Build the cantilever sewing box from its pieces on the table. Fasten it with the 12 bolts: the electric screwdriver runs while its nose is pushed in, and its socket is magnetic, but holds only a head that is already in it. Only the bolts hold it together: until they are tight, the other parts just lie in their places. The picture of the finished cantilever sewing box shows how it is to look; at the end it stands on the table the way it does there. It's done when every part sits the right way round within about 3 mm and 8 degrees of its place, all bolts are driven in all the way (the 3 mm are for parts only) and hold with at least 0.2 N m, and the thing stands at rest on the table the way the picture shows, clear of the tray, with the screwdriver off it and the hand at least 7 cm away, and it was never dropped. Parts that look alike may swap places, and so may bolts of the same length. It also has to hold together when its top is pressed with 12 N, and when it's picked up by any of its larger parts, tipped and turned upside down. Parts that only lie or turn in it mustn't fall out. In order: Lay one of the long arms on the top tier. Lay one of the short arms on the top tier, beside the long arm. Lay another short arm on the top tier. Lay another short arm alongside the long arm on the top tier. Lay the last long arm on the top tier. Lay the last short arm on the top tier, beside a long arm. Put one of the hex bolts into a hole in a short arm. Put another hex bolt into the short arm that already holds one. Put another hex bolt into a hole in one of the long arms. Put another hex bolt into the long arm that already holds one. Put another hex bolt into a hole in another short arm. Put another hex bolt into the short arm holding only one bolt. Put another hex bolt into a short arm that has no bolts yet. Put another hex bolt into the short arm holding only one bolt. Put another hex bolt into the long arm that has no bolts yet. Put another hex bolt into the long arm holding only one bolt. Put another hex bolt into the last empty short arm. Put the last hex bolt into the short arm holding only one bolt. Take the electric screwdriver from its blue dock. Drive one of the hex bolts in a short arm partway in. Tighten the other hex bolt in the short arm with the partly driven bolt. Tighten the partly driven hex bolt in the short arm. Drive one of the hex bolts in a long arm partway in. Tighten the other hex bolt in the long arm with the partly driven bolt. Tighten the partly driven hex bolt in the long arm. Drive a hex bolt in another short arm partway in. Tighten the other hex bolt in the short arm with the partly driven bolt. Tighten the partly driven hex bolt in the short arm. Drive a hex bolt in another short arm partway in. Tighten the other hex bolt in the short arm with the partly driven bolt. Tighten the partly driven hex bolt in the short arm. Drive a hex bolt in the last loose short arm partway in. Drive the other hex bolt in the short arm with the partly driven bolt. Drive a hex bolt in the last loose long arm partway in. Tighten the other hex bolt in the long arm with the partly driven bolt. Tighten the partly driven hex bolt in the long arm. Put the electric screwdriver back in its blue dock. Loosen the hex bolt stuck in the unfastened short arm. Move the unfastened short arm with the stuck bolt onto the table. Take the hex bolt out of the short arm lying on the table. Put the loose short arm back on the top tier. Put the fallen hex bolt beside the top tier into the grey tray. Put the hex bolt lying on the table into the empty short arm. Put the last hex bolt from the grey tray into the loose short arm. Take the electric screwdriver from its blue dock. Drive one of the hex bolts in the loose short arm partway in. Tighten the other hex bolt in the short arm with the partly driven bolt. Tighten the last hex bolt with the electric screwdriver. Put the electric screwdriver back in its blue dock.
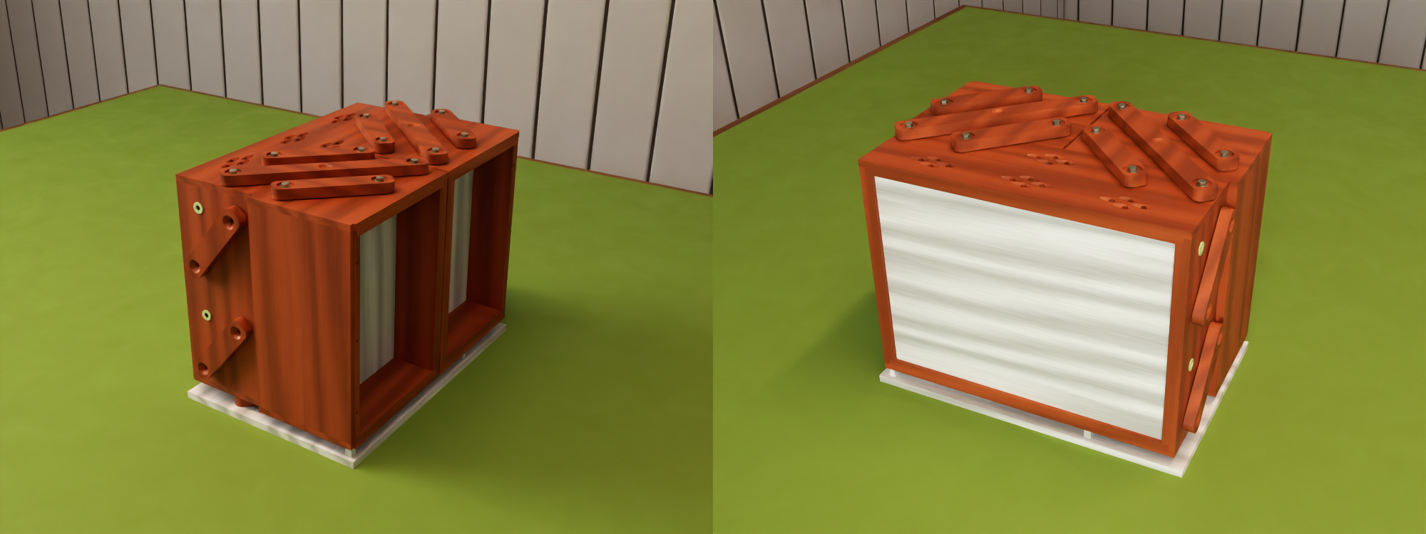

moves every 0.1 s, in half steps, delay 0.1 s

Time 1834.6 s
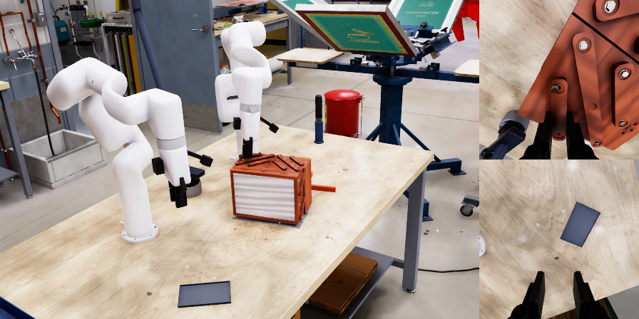C523 R446658557500600499544499410034e369591631 L493673673488599499516500401016e489588778

hold
hold
hold
hold
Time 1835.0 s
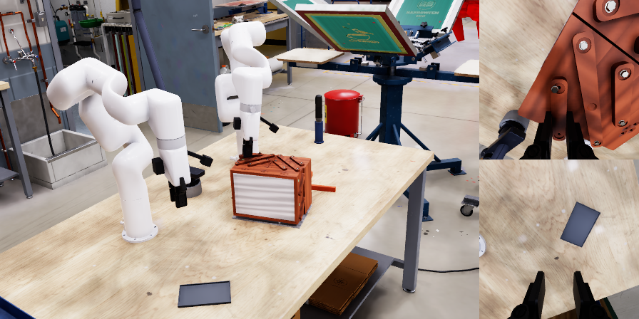C523 R446658557500600499544499410034e369591631 L493673673487599498516500401016e489588778

hold
hold
hold
hold
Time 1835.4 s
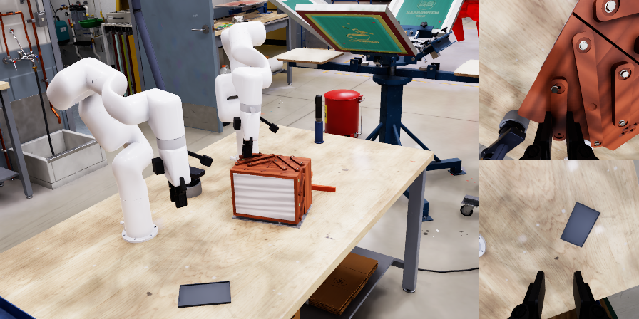C523 R446658557500600499544499410034e369591631 L493673673488599499516501401016e489588778

hold
L500496498500502502500
hold
L502494498
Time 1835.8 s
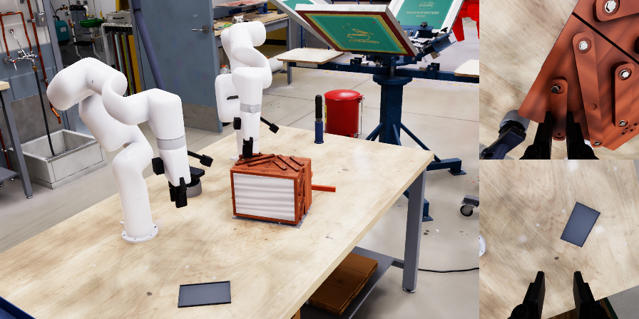C523 R446658557500600499544499410034e369591631 L493673673487599499515501401016e489588778

L502494500498500502500
hold
L500494500498502502500
L500496500500502502500
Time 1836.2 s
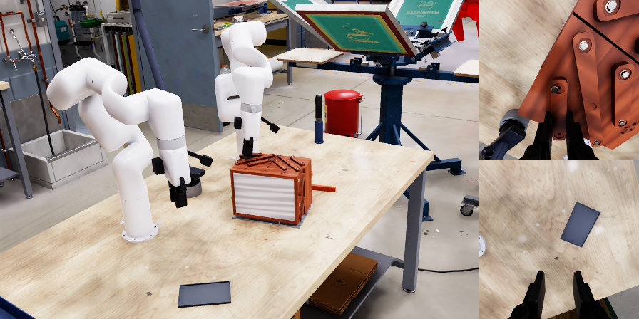C523 R446658557500600499544499410034e369591631 L493673673486599498516501401016e489588778

hold
hold
hold
hold
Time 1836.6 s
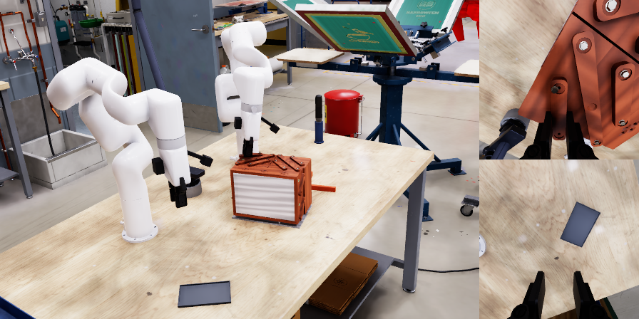C523 R446658557500600499544499410034e369591631 L493673673485599499515501401016e490588778

hold
hold
hold
hold
